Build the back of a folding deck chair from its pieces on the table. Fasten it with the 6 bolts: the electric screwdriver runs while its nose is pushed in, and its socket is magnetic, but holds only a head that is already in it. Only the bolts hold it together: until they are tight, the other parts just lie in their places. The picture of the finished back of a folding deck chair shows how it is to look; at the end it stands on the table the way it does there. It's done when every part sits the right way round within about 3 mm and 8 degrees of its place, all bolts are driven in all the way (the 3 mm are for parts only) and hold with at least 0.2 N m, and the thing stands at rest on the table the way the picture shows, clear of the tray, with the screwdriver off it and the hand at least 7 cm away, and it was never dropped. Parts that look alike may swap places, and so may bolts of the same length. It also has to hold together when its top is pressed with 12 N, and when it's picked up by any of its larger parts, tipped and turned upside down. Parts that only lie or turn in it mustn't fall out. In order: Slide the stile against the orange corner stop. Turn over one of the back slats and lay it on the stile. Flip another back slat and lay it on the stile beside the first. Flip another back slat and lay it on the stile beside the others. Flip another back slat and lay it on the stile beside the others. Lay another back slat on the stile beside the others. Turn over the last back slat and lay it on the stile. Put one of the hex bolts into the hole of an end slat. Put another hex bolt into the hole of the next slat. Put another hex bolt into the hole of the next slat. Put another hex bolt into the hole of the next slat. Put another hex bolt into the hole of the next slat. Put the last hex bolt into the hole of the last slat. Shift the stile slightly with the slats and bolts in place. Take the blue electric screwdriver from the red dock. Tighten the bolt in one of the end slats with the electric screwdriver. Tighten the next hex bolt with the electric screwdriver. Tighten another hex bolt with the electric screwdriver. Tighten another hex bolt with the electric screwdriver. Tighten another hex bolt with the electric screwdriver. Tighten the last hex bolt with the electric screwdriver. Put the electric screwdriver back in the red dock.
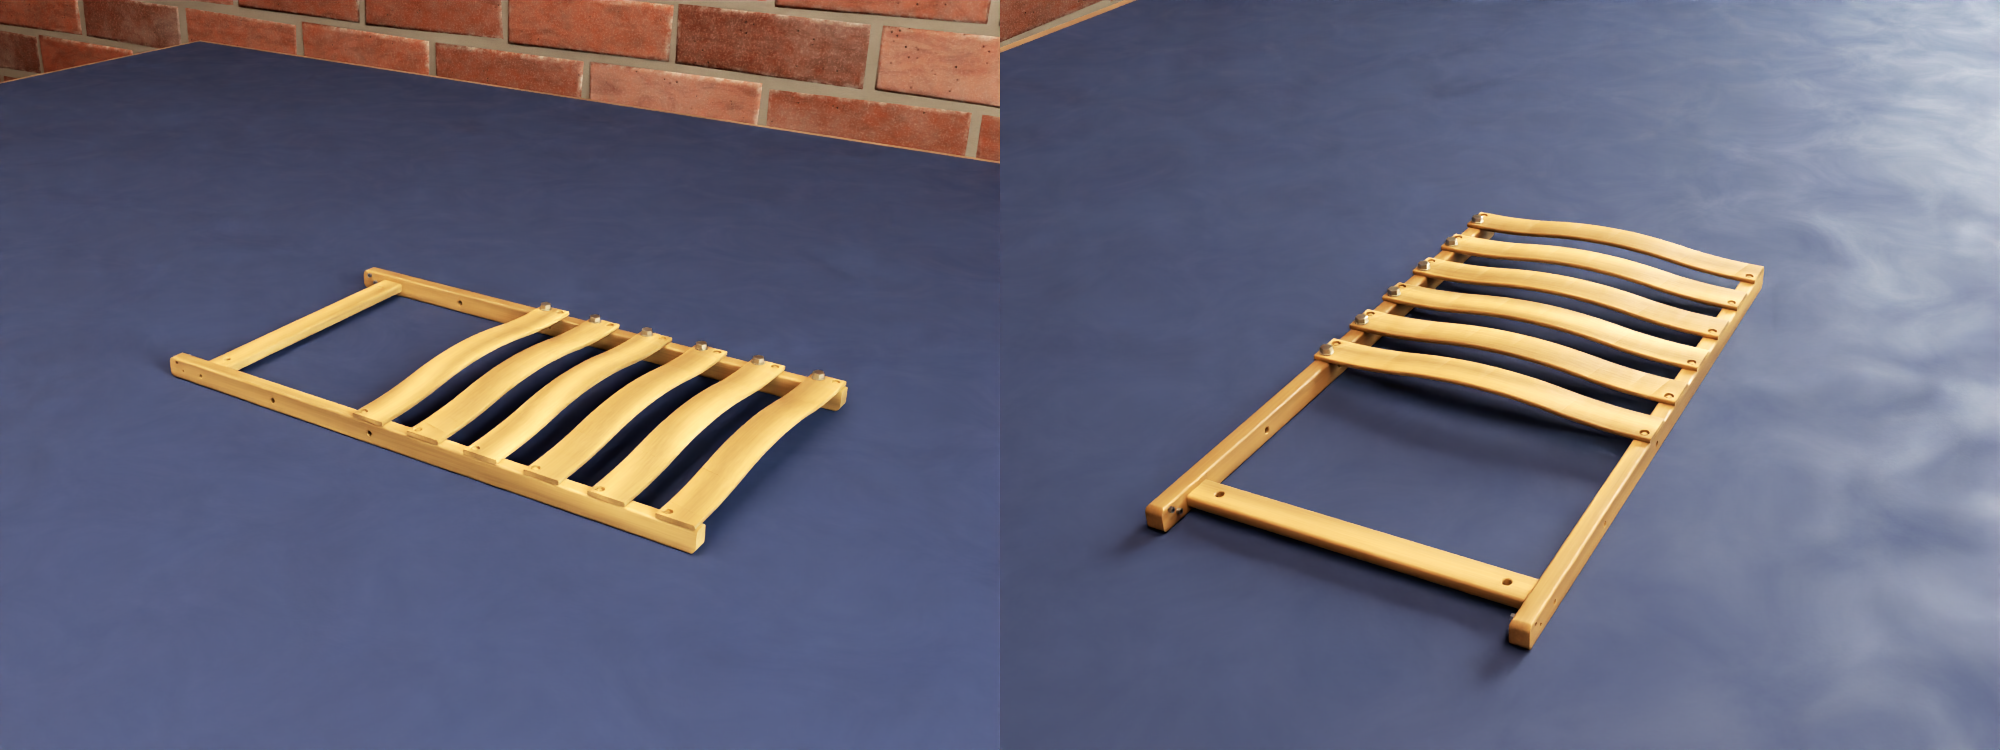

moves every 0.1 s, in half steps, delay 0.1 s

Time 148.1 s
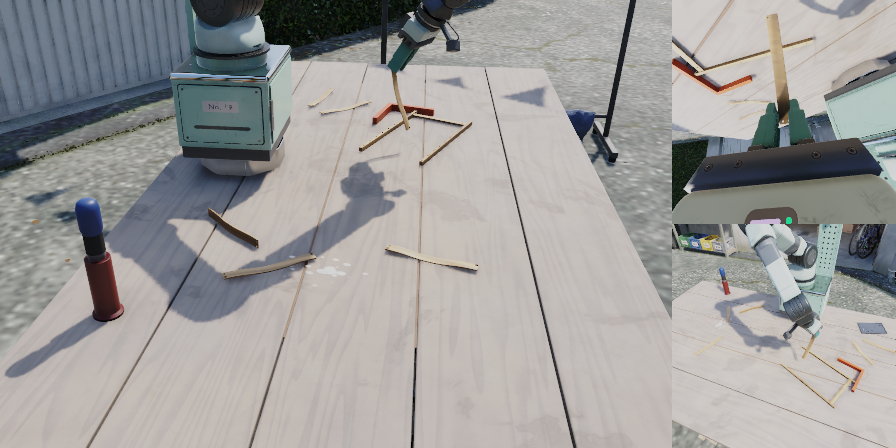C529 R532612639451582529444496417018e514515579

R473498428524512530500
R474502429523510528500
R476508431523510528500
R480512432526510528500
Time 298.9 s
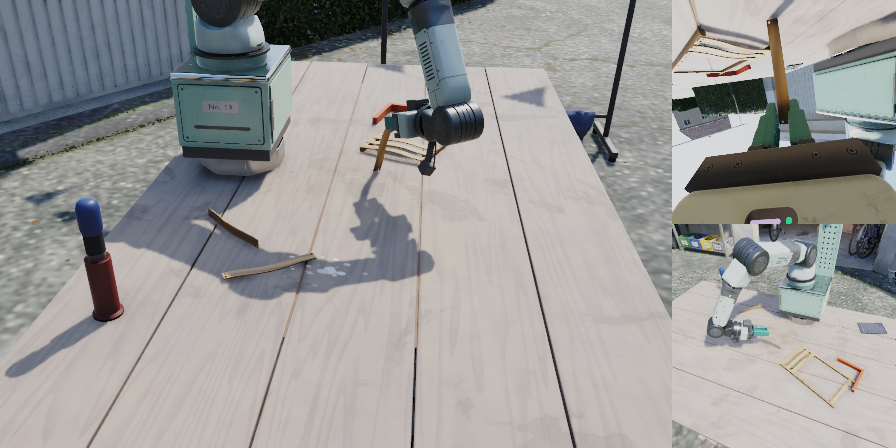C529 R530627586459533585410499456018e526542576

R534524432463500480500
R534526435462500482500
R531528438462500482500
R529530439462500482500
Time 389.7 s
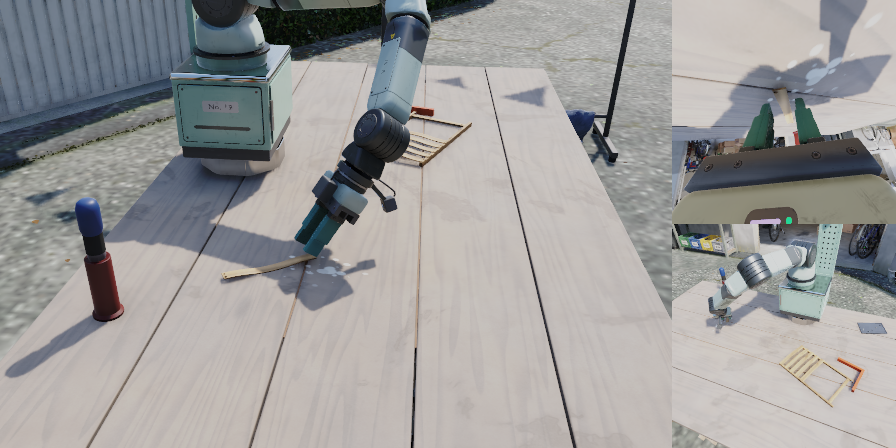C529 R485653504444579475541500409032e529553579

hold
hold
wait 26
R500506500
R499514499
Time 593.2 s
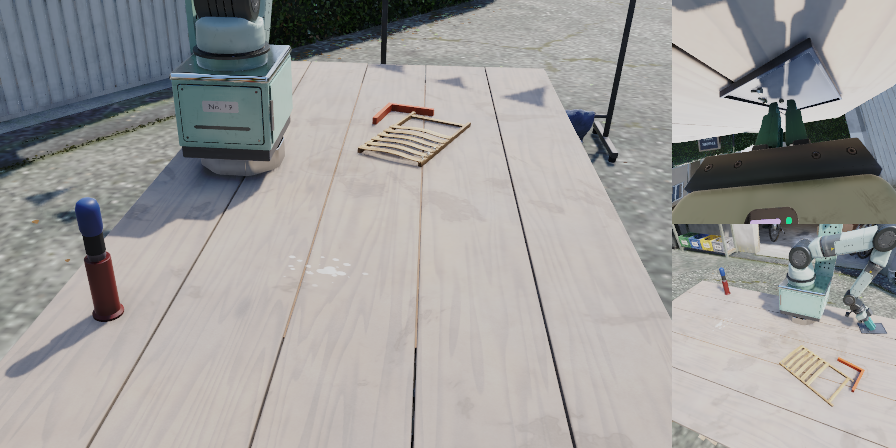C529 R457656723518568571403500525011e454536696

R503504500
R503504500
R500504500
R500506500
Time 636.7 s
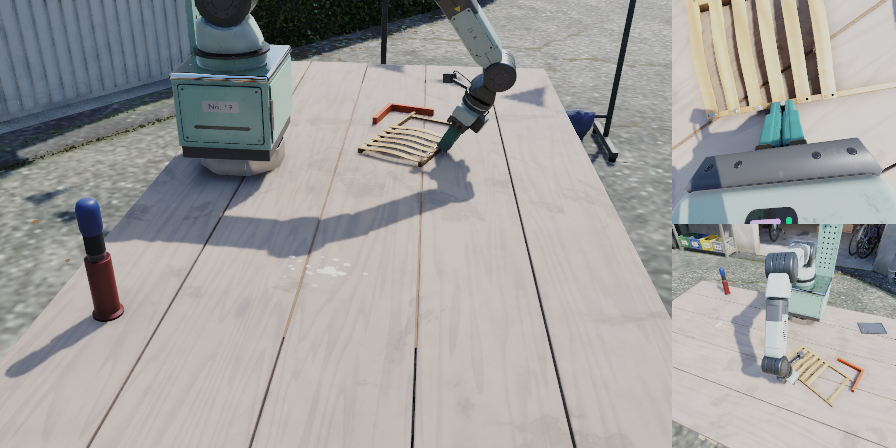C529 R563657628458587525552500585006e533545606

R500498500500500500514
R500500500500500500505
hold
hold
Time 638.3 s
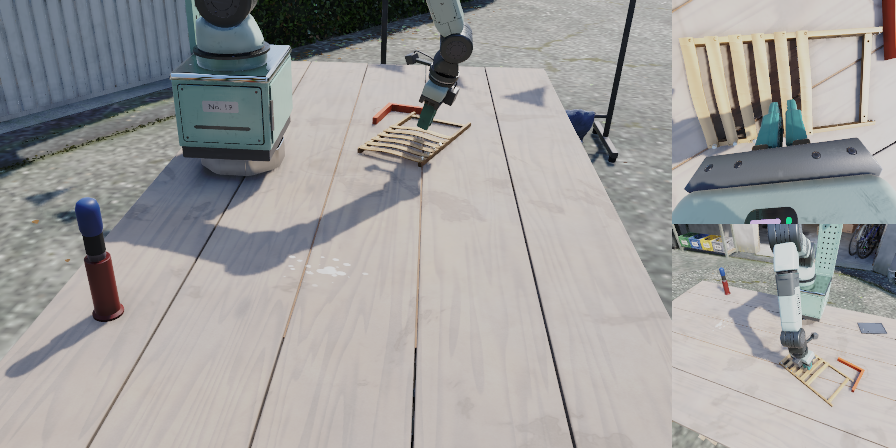C529 R550647642481594528543482588011e524521608

R421490568500492472500
R422492564498492473500
R420496567497492475500
R415498568496494473500
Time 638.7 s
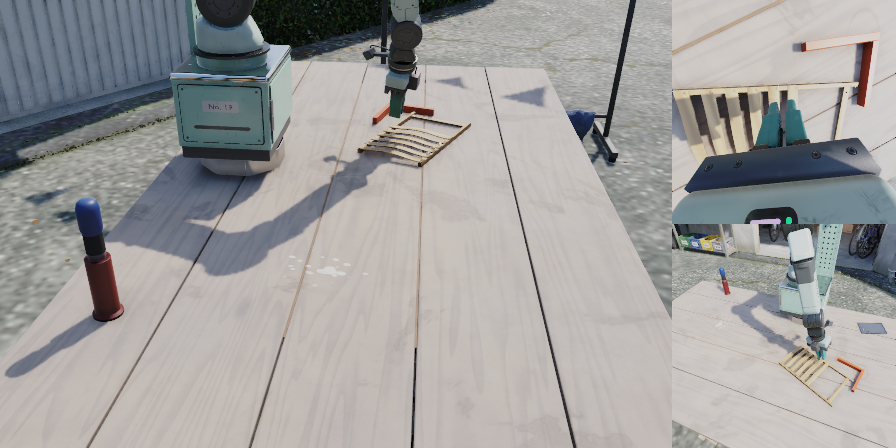C529 R534645656498596527534475591011e519513616

R414502567496494473500
R417500561494494475500
R414498561494492475500
R414496561493492473500
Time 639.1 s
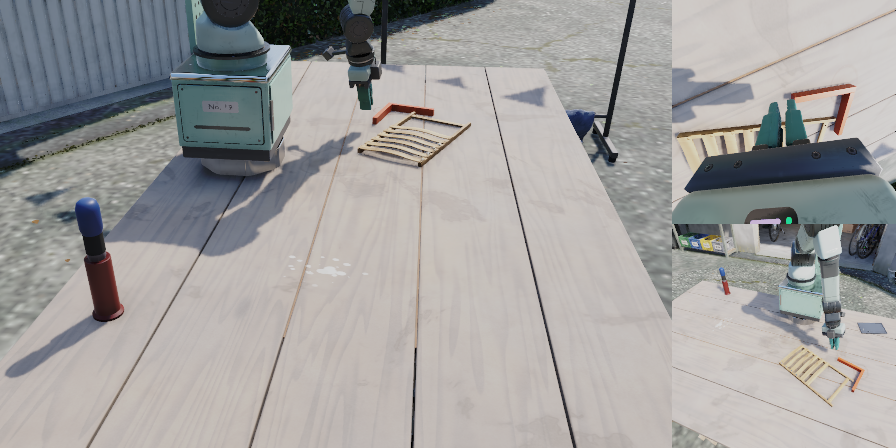C529 R516645670515596525524472593011e513510635

R414496564491494475500
R414500564490494473500
R414504561490494473500
R417506558489494475500
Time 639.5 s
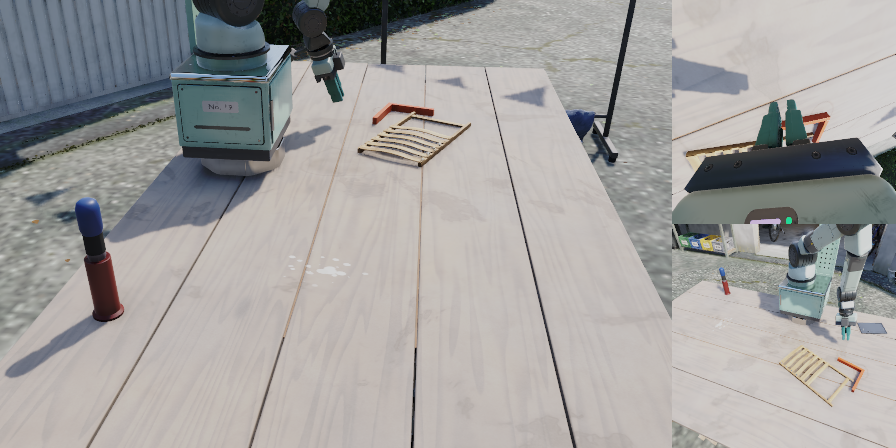C529 R498645683532592520514474596011e497511661

R414506558487494473500
R418504557487494473500
R420504555486496475500
R424506554484496473500e398540554
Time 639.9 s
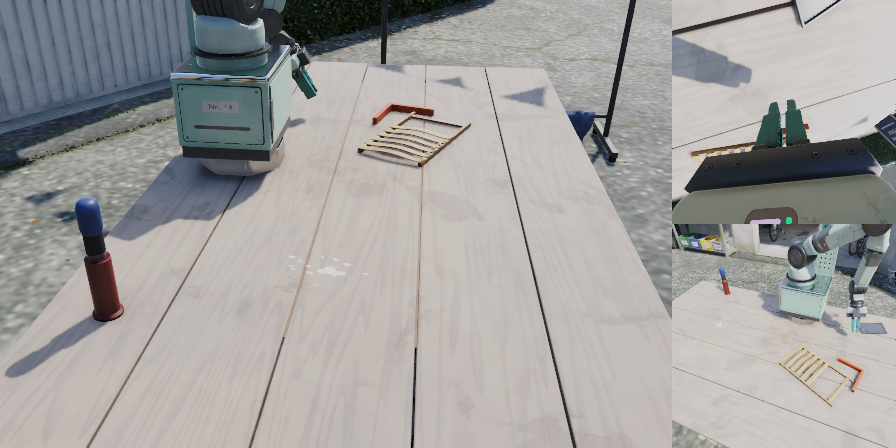C529 R481646695549586514505481598011e473516682

R418510557481496470500
R428516550481496470500
R439522541482498473500
R465526524486498480500
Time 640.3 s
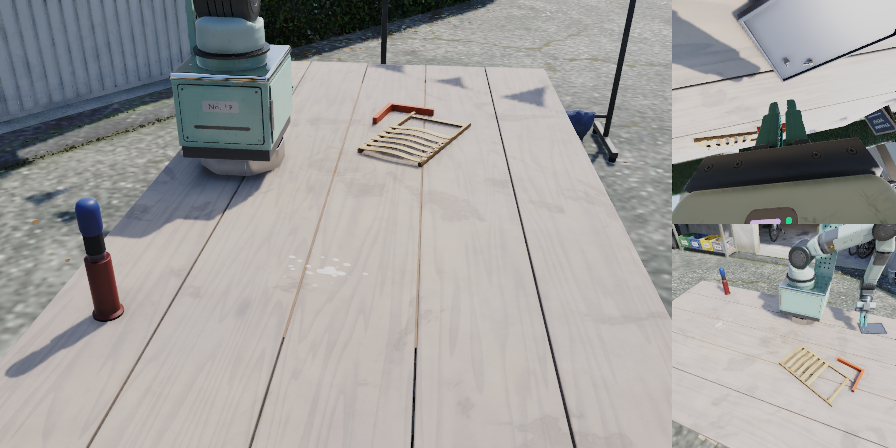C529 R465648706565575506500492600011e452526693

R483526511491498489500
R494520503496500493500
hold
R500502500
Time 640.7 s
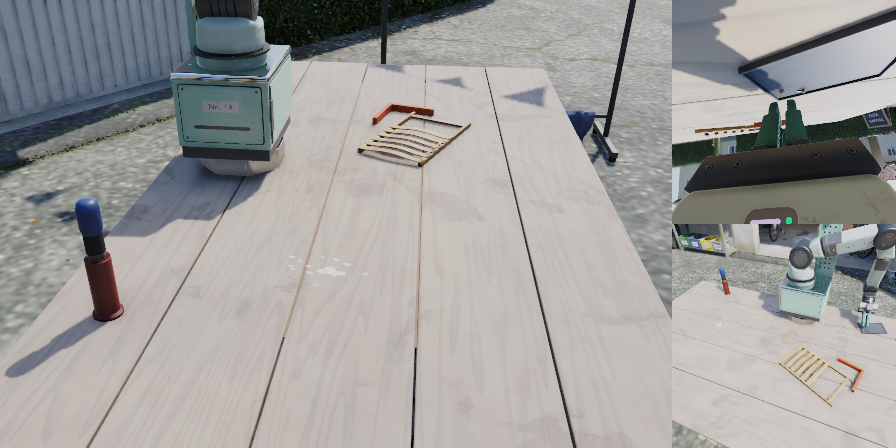C529 R460653709573568501499500600011e444536697

hold
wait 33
R499502501
R499506501
R499510501
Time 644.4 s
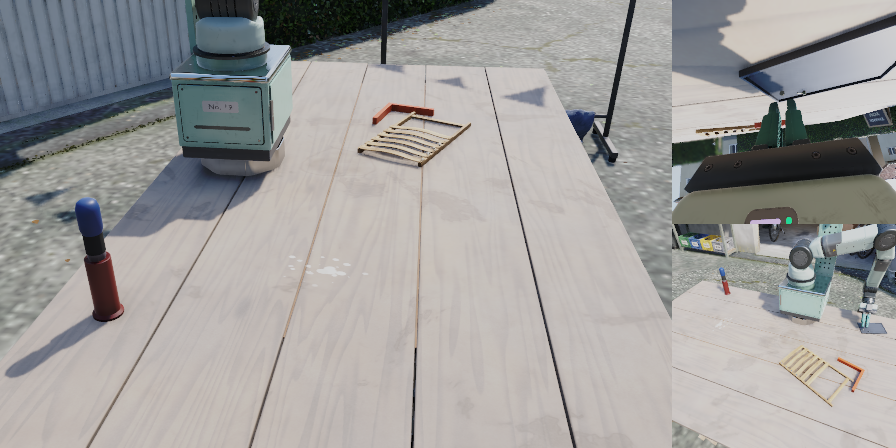C529 R460653709573568501499500600011e444537697

R500512503
R500510503
R500508500
R499506499
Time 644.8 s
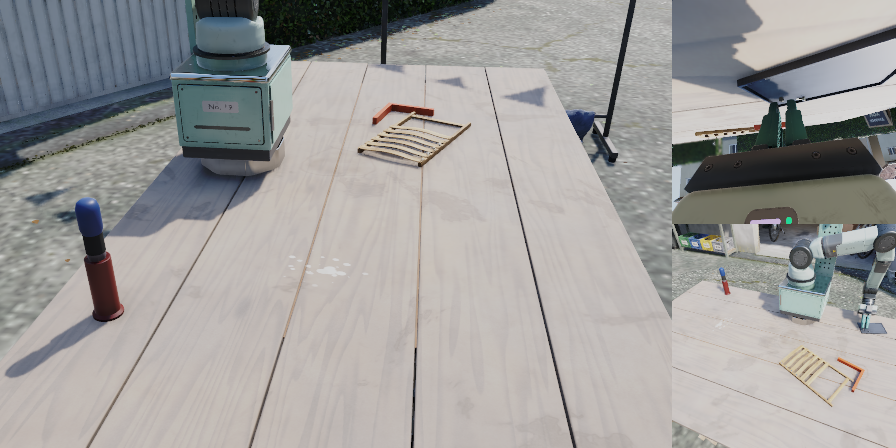C529 R459655710573568501499500600011e444539698

R499504499
R499504501
R499506501
R500506500
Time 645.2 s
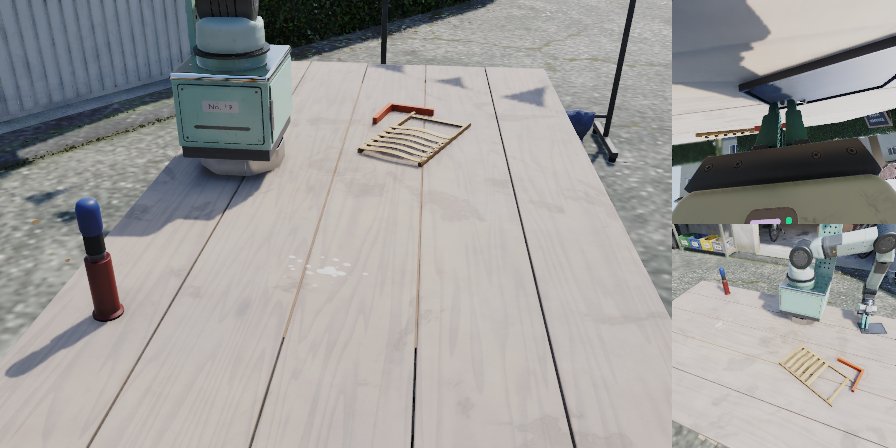C529 R459656710573568501499500600011e443540698

R500500500
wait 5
R500500500500500500497
hold
hold
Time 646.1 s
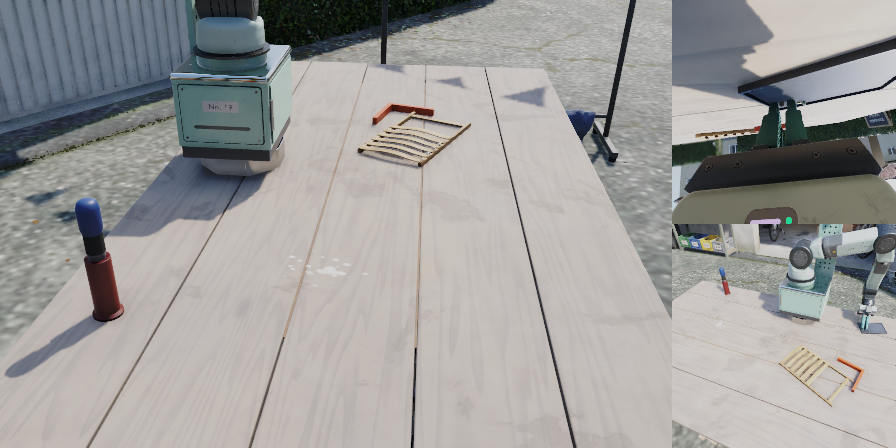C529 R459656710573568501499500600011e443540698

hold
R500500500500500500497
hold
hold
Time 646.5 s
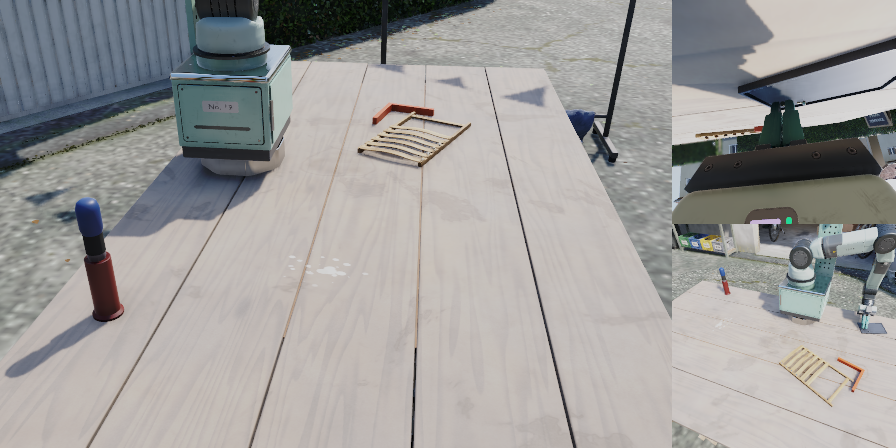C529 R459656710573568501499500600006e443540698

R500500500500500500506
hold
hold
hold
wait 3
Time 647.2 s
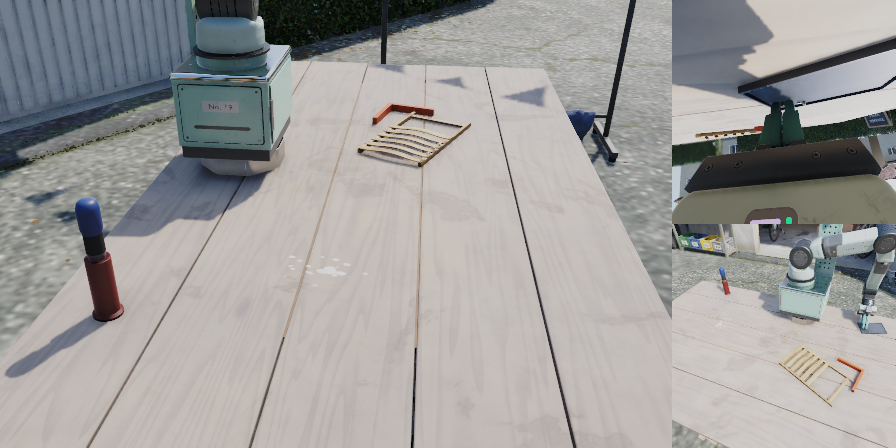C529 R459656710573568501499500600006e443540698

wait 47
R500498500501500501500
R501482499503500506500
R507464496504500510500
R524460487509502520500
R544468476513504527500
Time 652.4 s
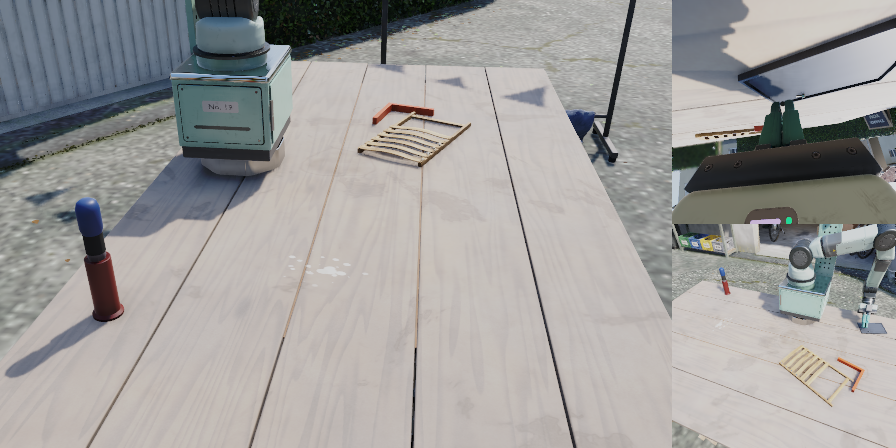C529 R460653709571571502499498600006e446535697

R561476464514506531500
R571480457514506534500
R580488450514506537500
R586492447514506537500
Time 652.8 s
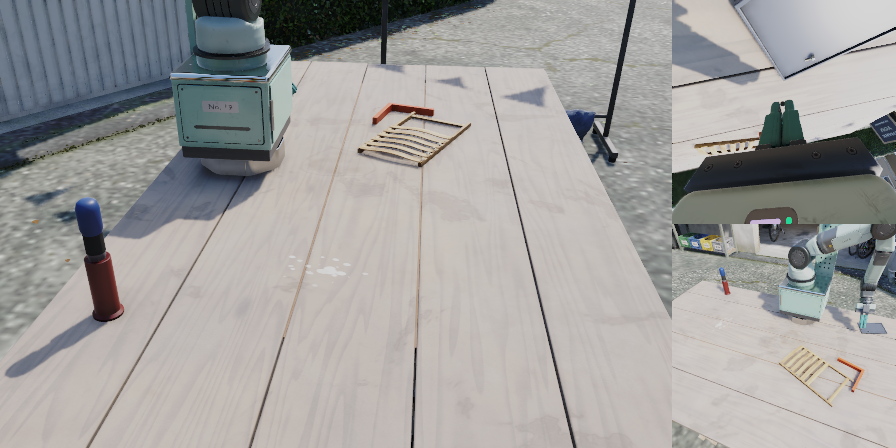C529 R471647703554584508504489599006e462521688

R585494446511506534500
R583494444510506532500
R582496443511506531500
R583498442511506531500
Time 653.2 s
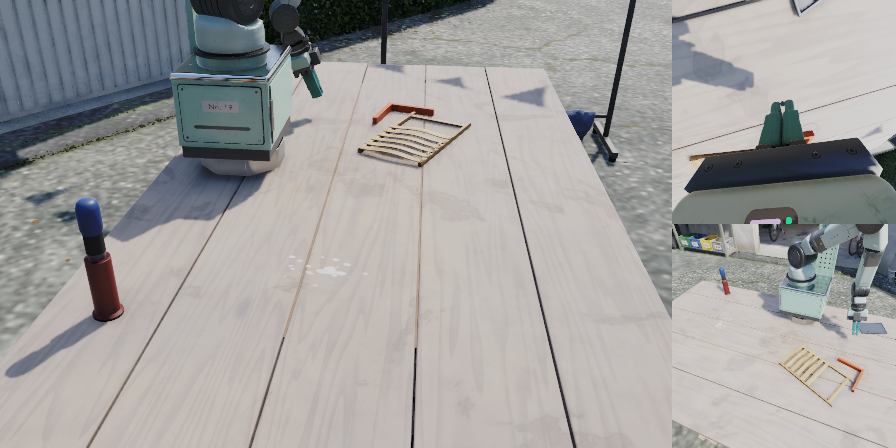C529 R489646692532594514512482598006e486512671

R586502444509508528500
R590506443506508528500
R596504443506508528500
R595500444507506527500
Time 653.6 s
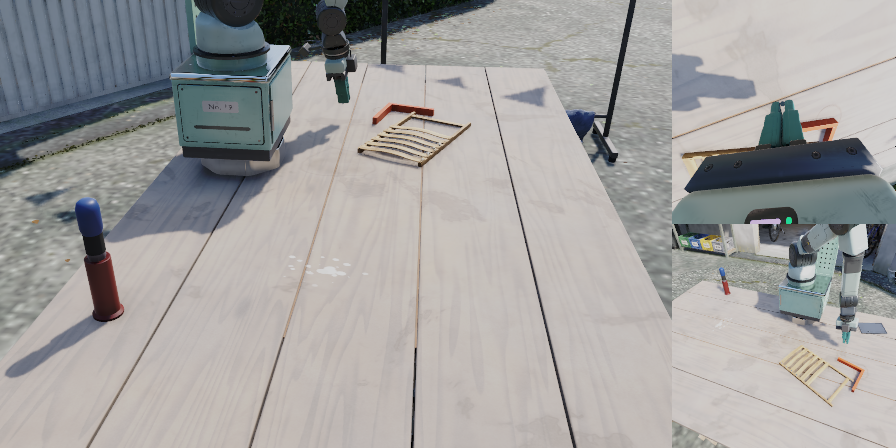C529 R507646680512598518521479595006e506510649

R595498442506506525500
R587500440504508527500
R587498437503508525500
R585496440502508524500
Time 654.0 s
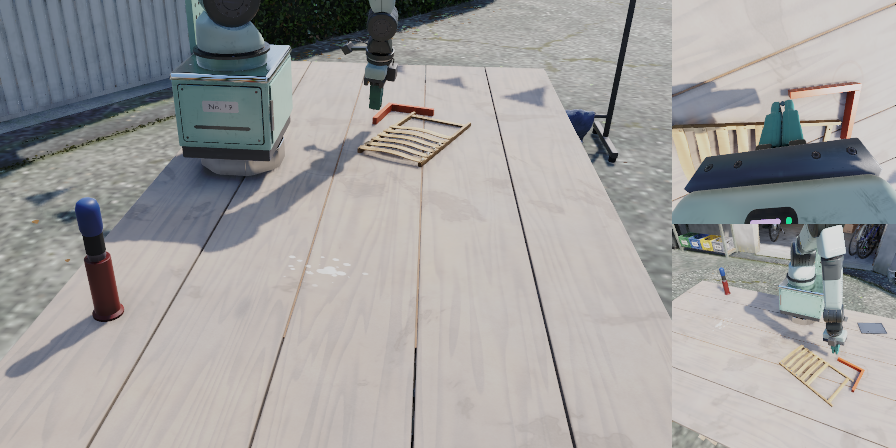C529 R527646668494597522530480593006e514511634

R586496439502508524500
R585498437502508524500
R583500433500508523506
R582502432500510523500
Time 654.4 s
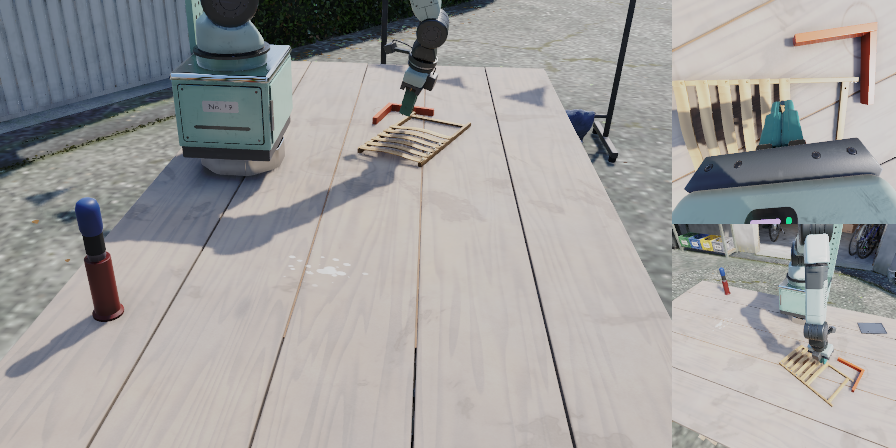C529 R545645655478594524538485591005e520518628

R582508432499510521500
R582516432497510523500
R568522443497510520500
R551524457496510516500
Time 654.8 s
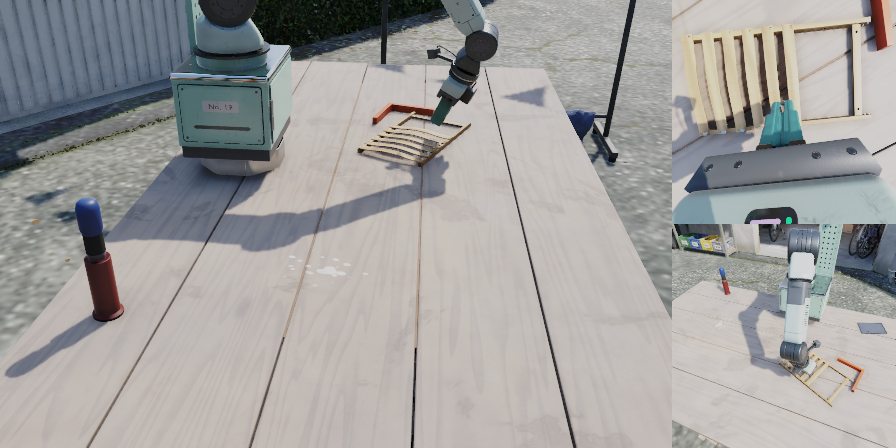C529 R562647640465590525547493588005e529533621

R530528476496506510500
R514528489497504506500
R506520497
hold
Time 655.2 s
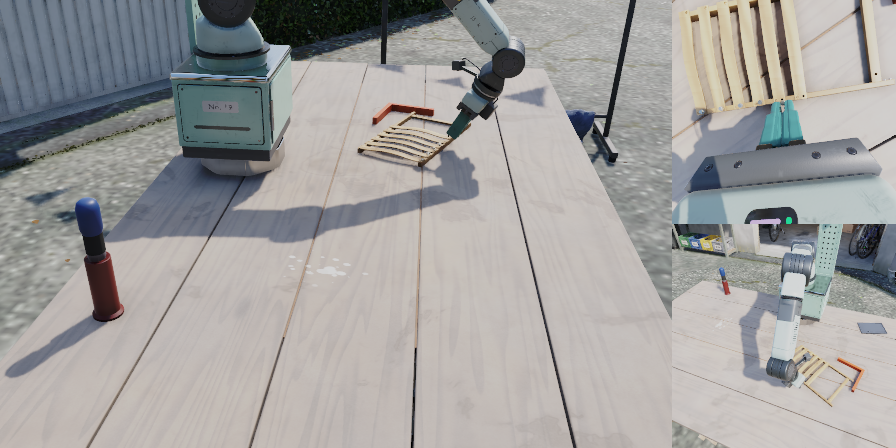C529 R569652634458587525551500586005e533547618

hold
hold
hold
hold
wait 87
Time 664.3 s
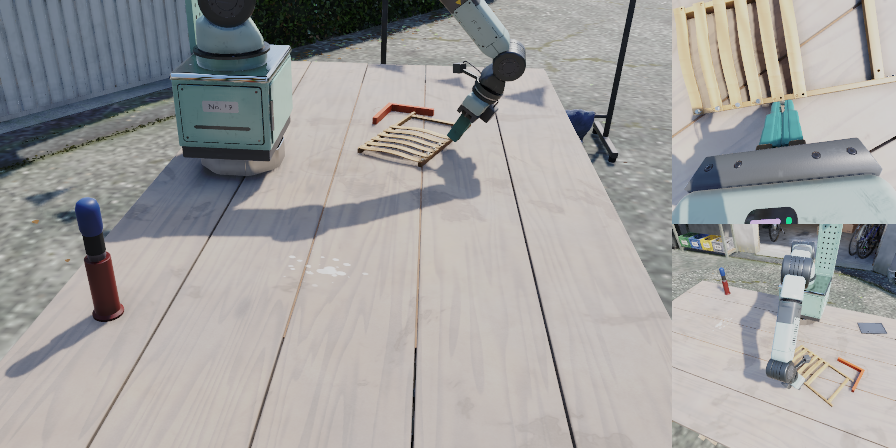C529 R570653634458587525552500586005e533547618

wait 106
R499494499
R500478497497500494500
R501466493493498487500
R499468482489496477500
R497476466484494470500
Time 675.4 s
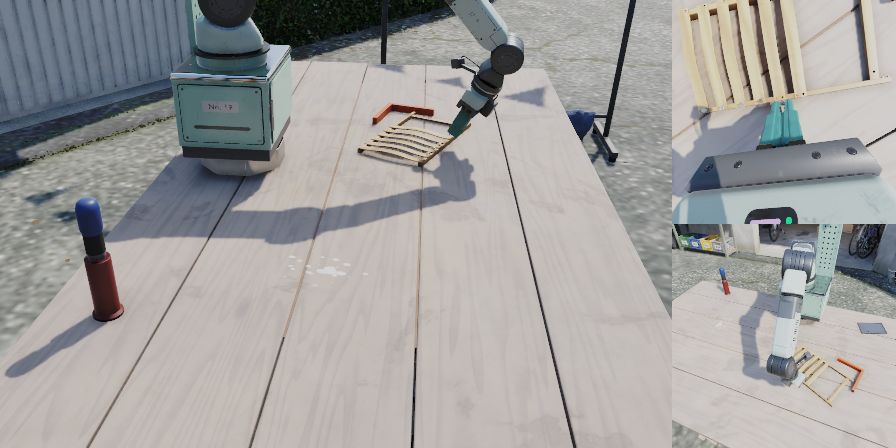C529 R570649633462589523551500586005e532542619

R497480452483492466500
R497484443481490465500
R497488435481490465500
R495494431481492465500
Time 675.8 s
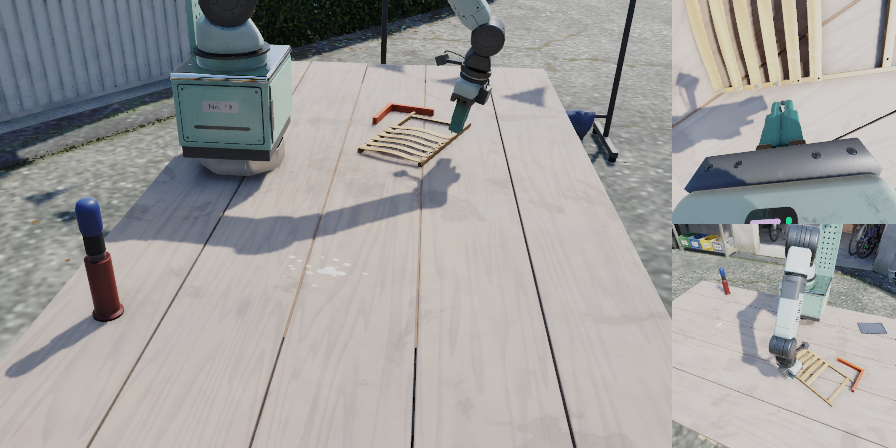C529 R569645624483598511546498589005e526526621

R497498429483492466500
R497502426484490465500
R495504419484490465500
R491506418484490465500
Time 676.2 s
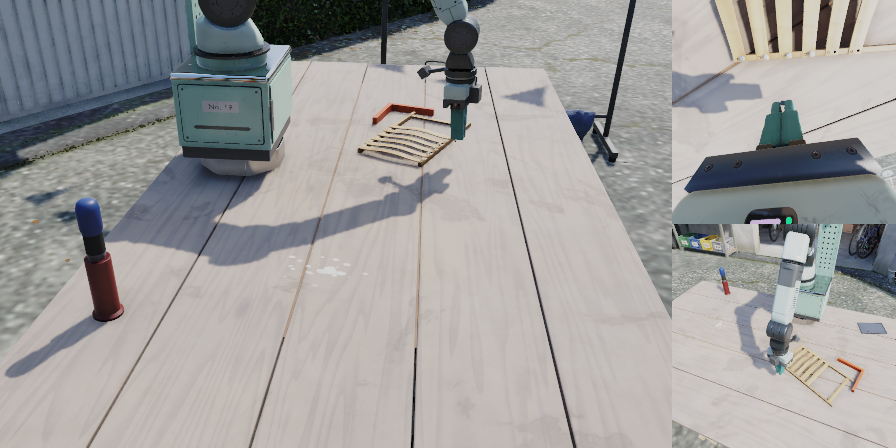C529 R568645609508600499540498592005e521516617

R490506417484490465500
R491510418484490465500
R494514421486490463500
R495520428489490466500
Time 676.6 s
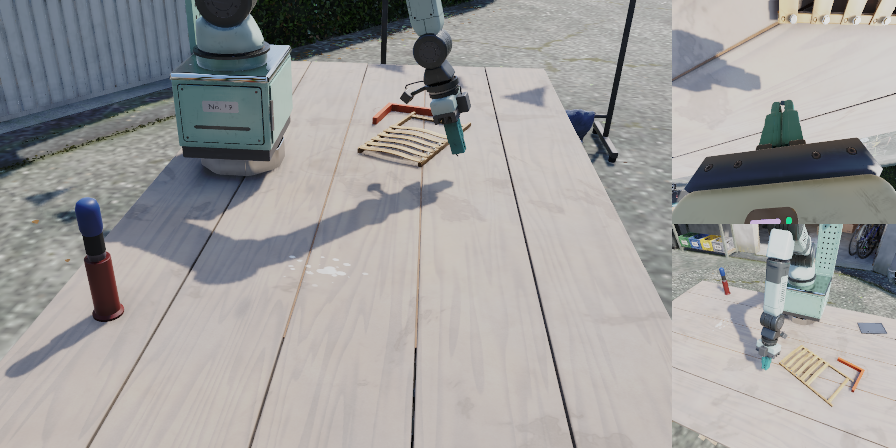C529 R566646592533594489532499595005e520514605

R497526441490490470500e508540421
R500528458493492476500
R498528479494496483500
R500522494497498492500
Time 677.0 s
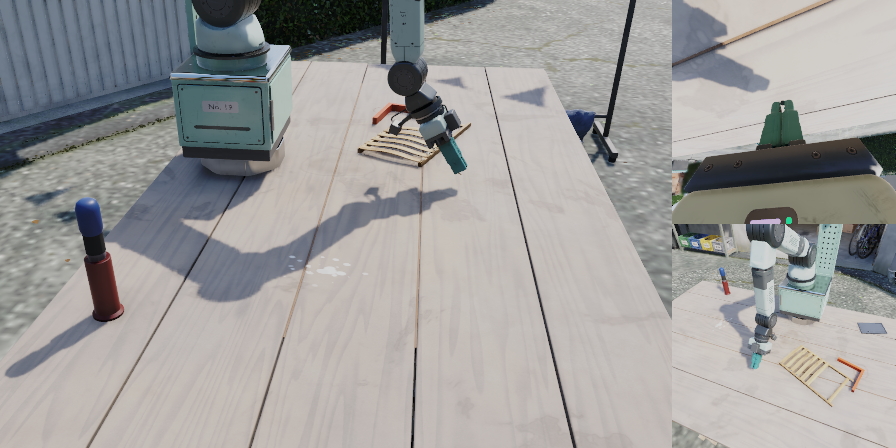C529 R566651580553584486526500597005e522521589

hold
hold
hold
hold
hold
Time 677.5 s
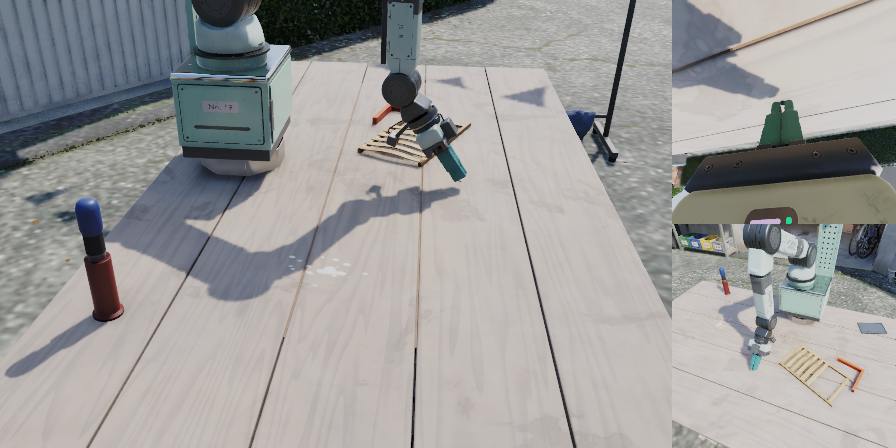C529 R566654579556581485525500597005e523525587

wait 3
R500504500
R500506500
R500506500
R499504499
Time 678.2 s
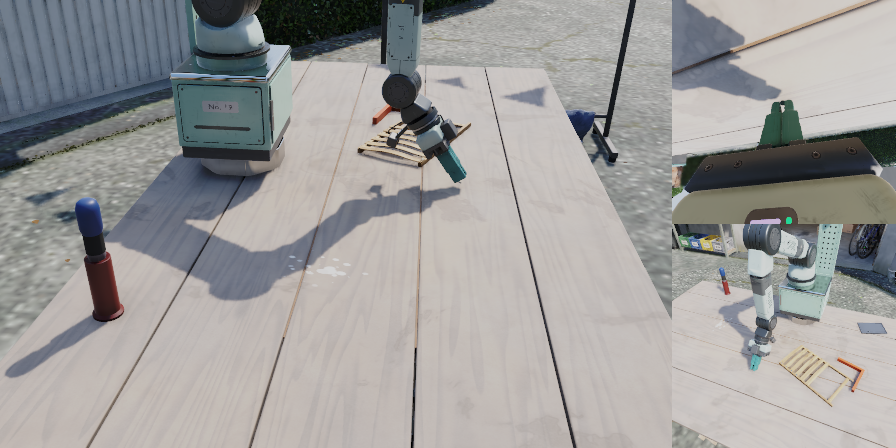C529 R566655579556581485525500597005e523526587

R499506499
R499506499
R500506500
R499506501
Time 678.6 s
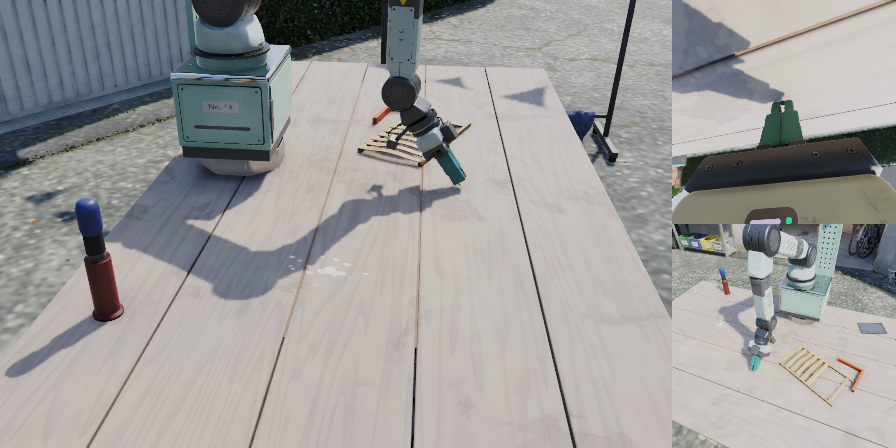C529 R566656579556581485525500597005e524527587

R499506501
R499506501500500500515
R500504500500500500509
R500500500
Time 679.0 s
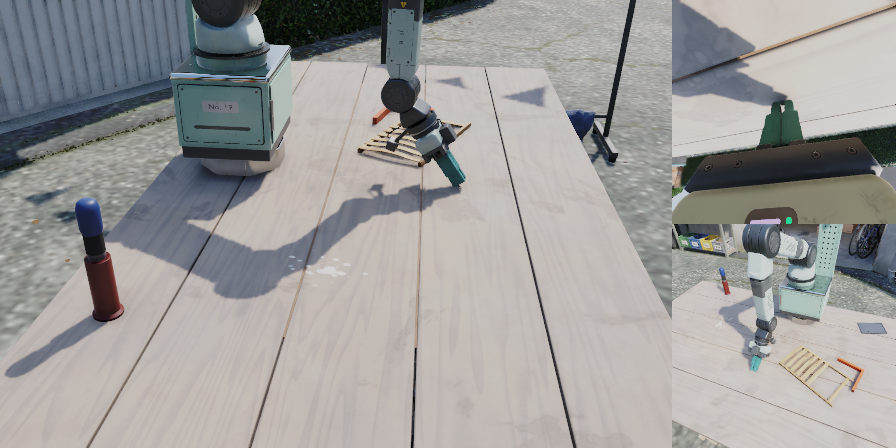C529 R565657579556581485525500597010e524528587

hold
hold
hold
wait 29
R500496500
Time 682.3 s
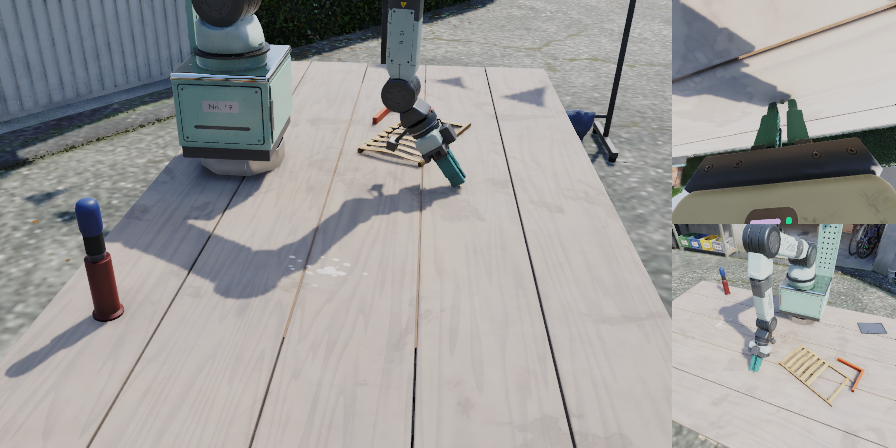C529 R565657579556581485525500597014e524528587

R500484500501500504500
R500478500504500510500
R503478500506500517500
R507484499507500524526
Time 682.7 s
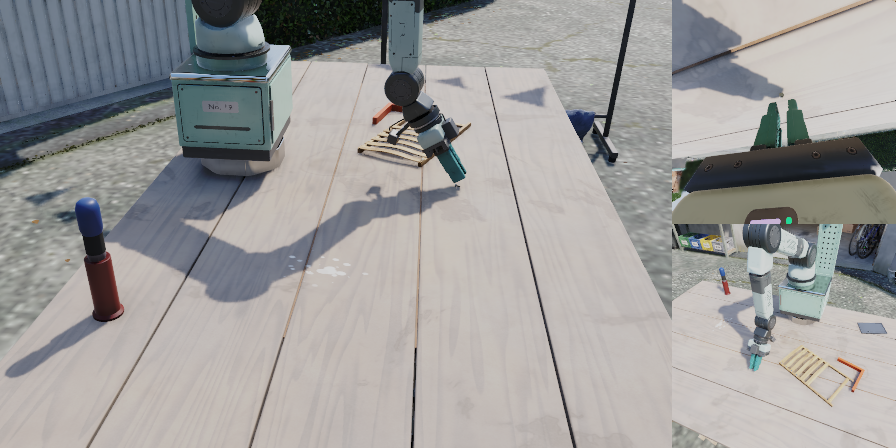C529 R565654579552584487525500597014e523524587

R513488499507500527500
R511490497507500530500
R510492499509500531500
R508494497507500530500
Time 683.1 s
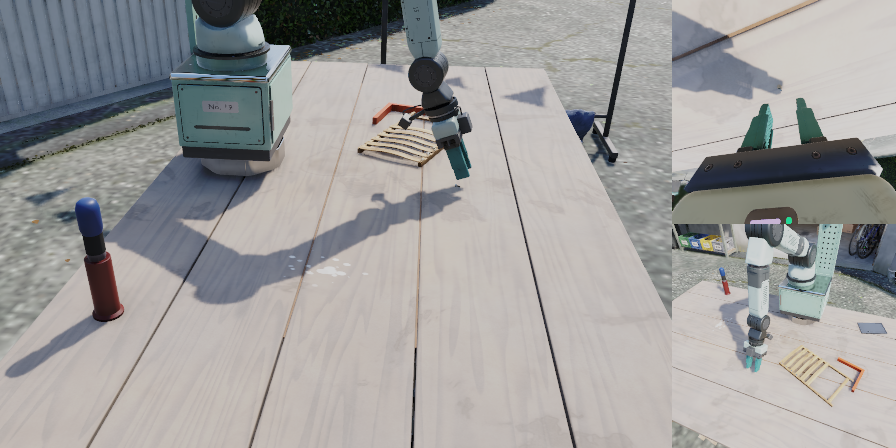C529 R568651578535593492525500597040e521520589

R507498499506500528500
R506500500504498524500
R504504499504500518500
R504504499503500511500
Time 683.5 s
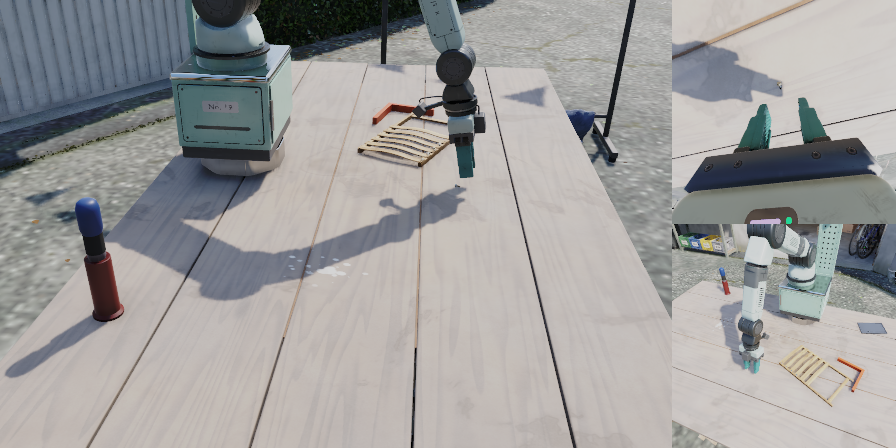C529 R569651578517599496524500597040e522521591

hold
R500502500
hold
hold
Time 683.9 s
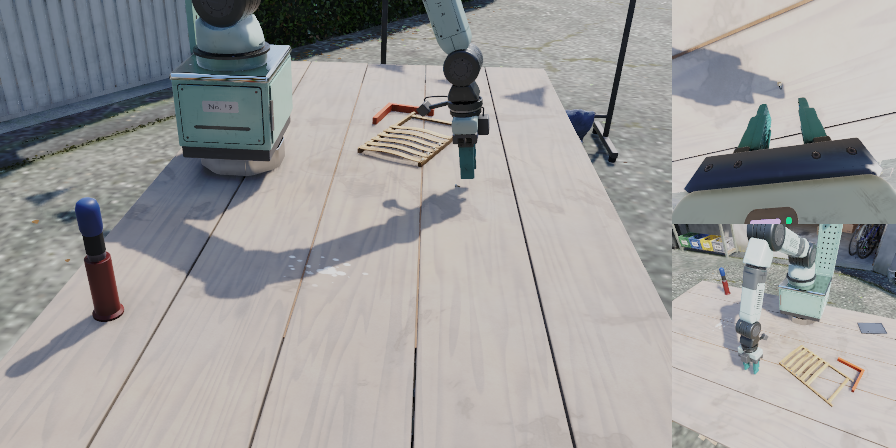C529 R569651578513599497525500597040e523522591

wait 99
R500498500499500496473
R500496500497500489500
R499496501494498480500
R496496501490498473500
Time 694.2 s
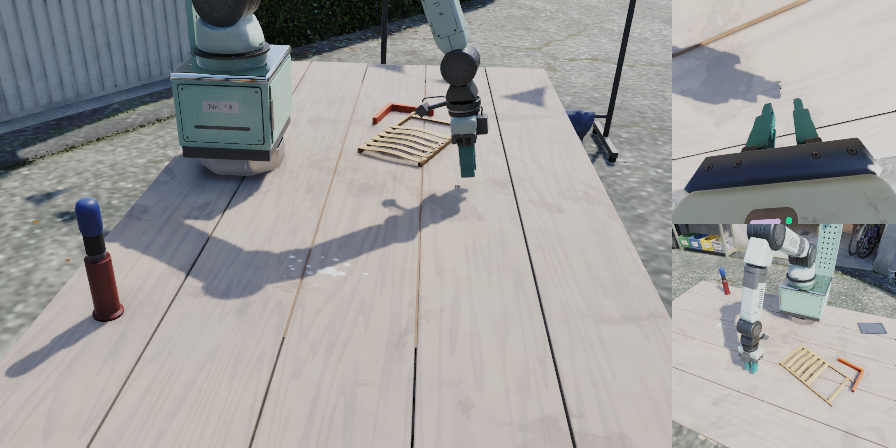C529 R569651578517598496525500597020e522521591

R493496501490498468500
R492500503490498468500
R493502501491498466500
R493504501491498466500
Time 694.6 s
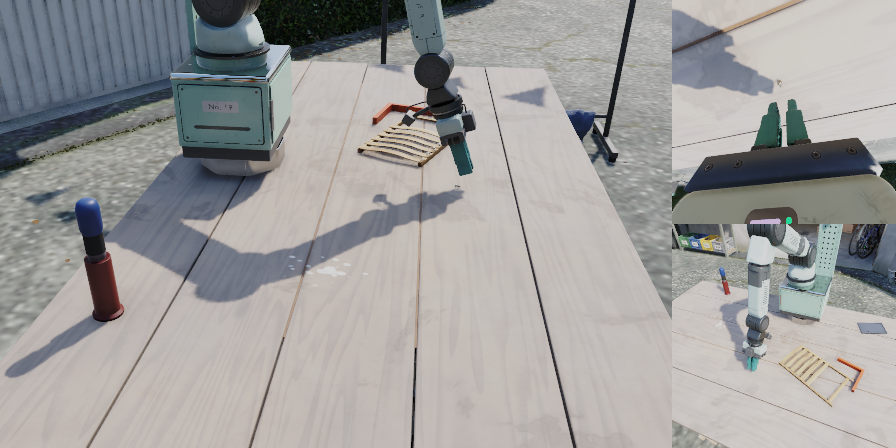C529 R568651578537592490523502597013e521519591

R492506500493498468500
R494506503493496468500
R494506503494498469500
R496506501497498472500
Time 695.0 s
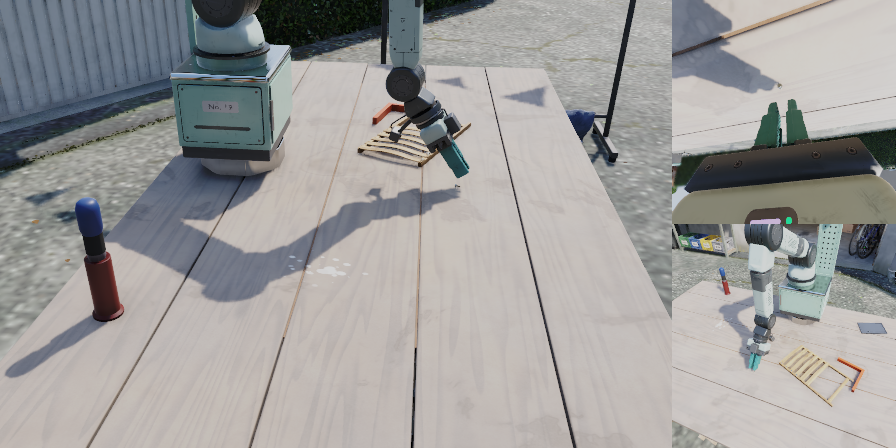C529 R567652579558580486522502598013e523523588

R499508501498498479500
R499514501497498486500
R499512501497500492500
R500506500500500497500
